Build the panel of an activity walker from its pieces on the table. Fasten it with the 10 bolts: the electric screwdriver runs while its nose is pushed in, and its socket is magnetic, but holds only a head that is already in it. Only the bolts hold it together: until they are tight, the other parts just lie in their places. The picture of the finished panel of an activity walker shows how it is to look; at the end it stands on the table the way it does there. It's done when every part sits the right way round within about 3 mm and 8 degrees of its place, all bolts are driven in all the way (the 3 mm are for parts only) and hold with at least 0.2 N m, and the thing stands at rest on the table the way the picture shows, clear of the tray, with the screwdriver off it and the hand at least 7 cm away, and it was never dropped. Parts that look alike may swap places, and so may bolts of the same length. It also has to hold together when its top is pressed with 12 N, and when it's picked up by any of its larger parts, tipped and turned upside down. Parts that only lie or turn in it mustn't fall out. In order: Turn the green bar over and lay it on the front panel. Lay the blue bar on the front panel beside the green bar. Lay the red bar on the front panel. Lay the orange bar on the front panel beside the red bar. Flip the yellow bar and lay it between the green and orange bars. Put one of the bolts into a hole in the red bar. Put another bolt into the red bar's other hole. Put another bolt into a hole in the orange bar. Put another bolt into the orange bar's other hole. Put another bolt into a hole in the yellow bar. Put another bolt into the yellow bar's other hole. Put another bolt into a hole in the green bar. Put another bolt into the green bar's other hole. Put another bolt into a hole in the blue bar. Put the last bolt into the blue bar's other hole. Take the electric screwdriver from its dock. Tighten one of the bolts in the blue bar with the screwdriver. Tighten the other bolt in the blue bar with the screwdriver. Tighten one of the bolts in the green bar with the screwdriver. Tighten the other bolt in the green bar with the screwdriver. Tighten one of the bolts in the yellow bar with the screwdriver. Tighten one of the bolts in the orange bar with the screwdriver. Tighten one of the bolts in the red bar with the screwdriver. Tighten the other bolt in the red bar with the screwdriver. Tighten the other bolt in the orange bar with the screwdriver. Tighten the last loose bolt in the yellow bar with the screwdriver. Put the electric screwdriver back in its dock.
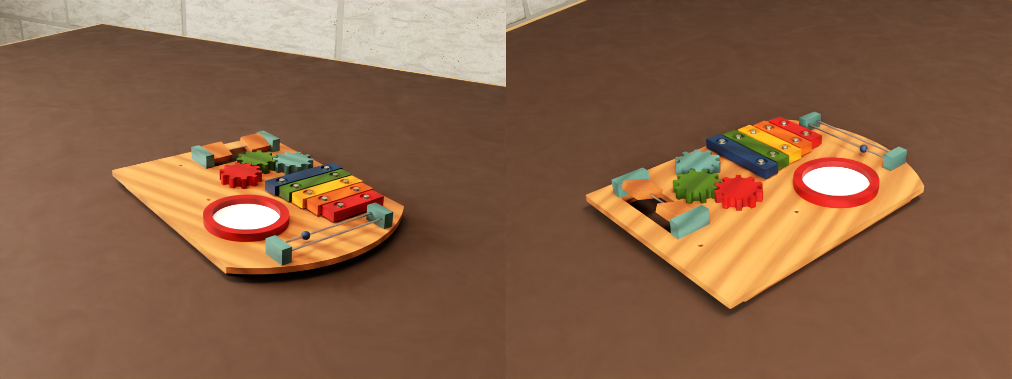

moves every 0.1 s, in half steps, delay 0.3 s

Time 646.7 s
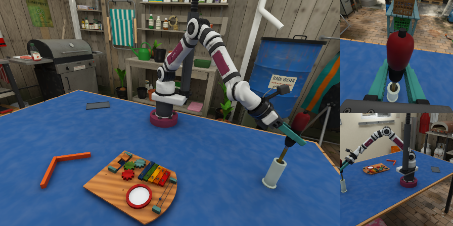C527 R608567347583550477473501404029

R434474507
R416486507500502500500
R406496507500504502500
R400502508502504502500
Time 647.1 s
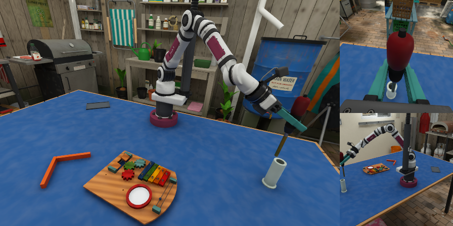C527 R601556347584549476472500404029

R400506508502504502500
R400510508
R402512507500502500500
R400514508500504500500
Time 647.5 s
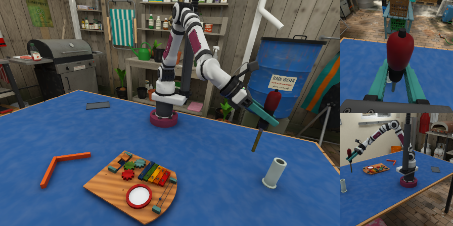C527 R580555349583549473469501405029

R398516508500504502500
R398518506500504502500
R400518506502504502500
R402522507502504502500
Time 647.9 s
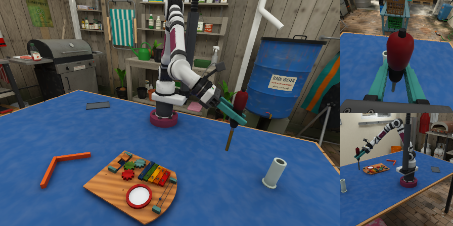C527 R558557351582549471466500406029

R404524505500504502500
R404526505500504500500
R404528505500504500500
R404530507
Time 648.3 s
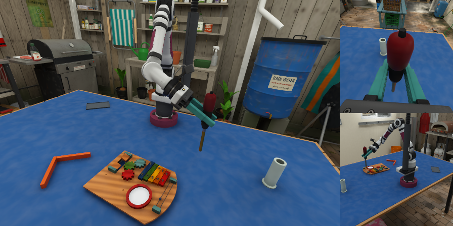C527 R536561352581549468463501407029

R404532507500504502500
R408532506
R414534508500504502500
R428534506
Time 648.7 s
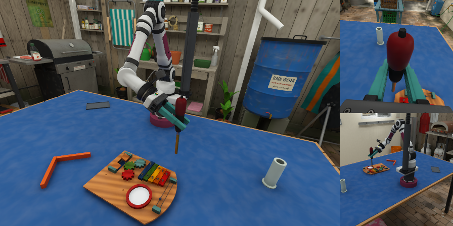C527 R515567354580549466461500408029

R446536503500502500500
R466534501
R484528500
R494522501500502502500
